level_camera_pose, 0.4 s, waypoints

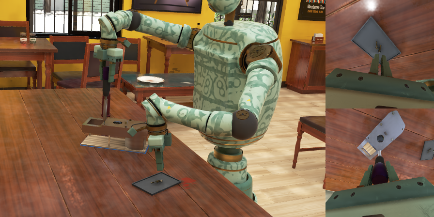R -188 376 1611, -1 100 -1, 81 0 -59, 35. L 41 600 1324, 16 99 -2, 14 -1 99, 8. Base. Camera 1423, 2 29 96, 100 -8 0
R453594653499600499581500441035 L510650581516599498514499599008 B500500500

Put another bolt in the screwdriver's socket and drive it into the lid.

R453596653499600499581500441025 L508656583516599498513500599009
